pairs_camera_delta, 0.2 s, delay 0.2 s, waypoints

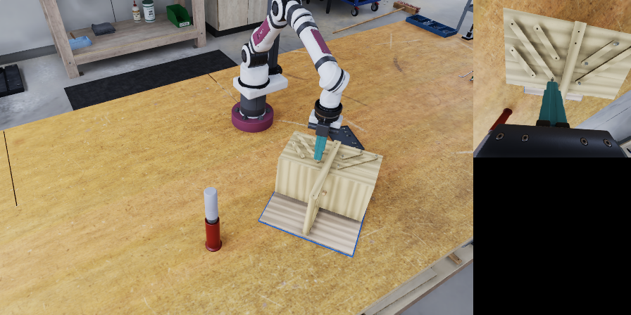R 233 -7 1034, -1 74 67, 93 25 -27, 0. Camera 880, 1 -74 -67

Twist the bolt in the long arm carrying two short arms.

position x=+3 y=+0 z=+11 rotation rx=+0.1 ry=+0.2 rz=+0.0 grip=+1
